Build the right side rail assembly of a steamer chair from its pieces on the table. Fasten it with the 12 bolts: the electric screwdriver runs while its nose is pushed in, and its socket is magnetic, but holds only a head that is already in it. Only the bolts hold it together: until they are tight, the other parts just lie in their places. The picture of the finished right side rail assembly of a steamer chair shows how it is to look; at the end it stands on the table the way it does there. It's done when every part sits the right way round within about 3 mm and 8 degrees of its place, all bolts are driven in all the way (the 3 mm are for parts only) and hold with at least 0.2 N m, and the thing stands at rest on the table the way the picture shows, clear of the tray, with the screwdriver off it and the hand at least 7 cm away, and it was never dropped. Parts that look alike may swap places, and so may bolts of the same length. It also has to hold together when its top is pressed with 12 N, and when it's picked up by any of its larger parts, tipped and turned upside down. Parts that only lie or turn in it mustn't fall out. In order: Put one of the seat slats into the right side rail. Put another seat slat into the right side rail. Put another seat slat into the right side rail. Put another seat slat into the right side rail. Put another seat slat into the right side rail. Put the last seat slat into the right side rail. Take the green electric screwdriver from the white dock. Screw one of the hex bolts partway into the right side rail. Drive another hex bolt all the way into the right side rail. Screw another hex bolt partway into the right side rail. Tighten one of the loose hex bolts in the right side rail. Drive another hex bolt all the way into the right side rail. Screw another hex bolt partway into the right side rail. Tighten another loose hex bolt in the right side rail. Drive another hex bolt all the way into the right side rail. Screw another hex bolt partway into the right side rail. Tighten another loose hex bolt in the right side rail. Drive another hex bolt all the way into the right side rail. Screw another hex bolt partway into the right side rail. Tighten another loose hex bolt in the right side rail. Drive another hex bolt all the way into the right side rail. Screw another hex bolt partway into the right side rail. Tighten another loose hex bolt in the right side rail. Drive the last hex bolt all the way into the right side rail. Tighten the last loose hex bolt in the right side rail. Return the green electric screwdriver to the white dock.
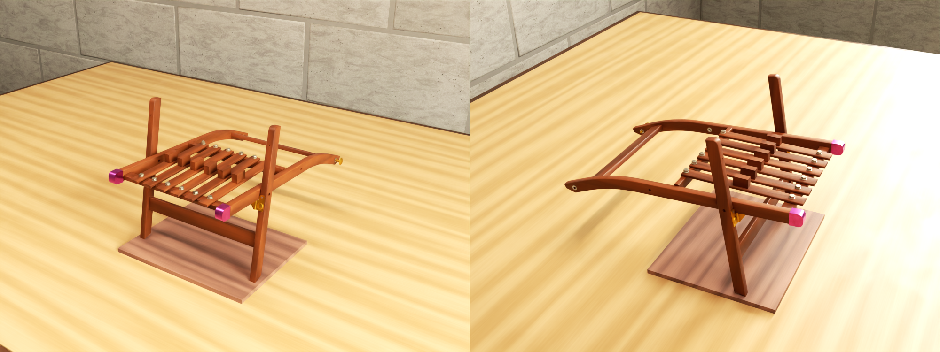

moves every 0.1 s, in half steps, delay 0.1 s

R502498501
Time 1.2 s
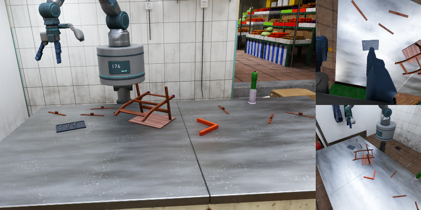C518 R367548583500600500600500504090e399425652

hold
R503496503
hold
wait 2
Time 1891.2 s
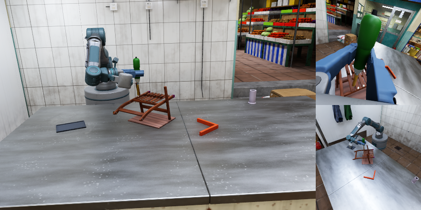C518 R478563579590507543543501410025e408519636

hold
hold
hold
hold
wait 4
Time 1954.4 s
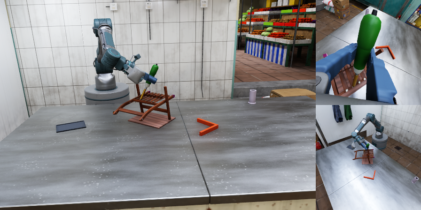C518 R494574577582552523527500404025e417506648

R510476506
R512478507
R509484504
hold
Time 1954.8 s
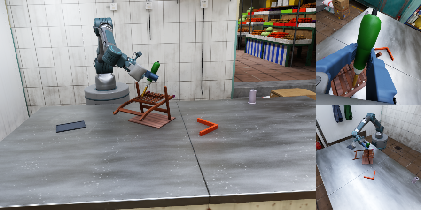C518 R496571578582552523527500404025e417505649

hold
R497496503
hold
hold
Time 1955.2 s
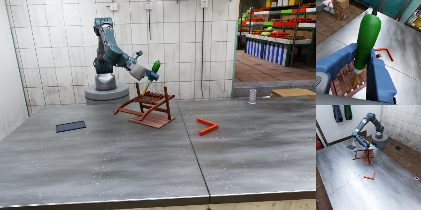C518 R497570578582552523527500404025e418505650

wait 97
R497480503
R497462503
R497436507501500496500
R497420515502502491500
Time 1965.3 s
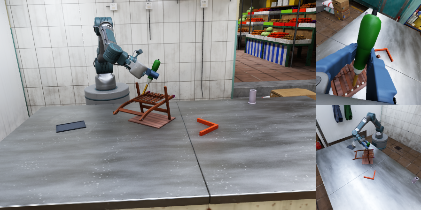C518 R496566578582552523527500404025e417503651

R494418526504504481500
R490428537507506470500
R490448544508510465500
R491460547508516465500
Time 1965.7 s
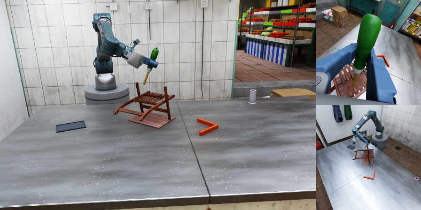C518 R496551583590538521523499403025e413496658

R496472552505520468500
R496480554503522470500
R497494550504526474500
R496508546505528478500
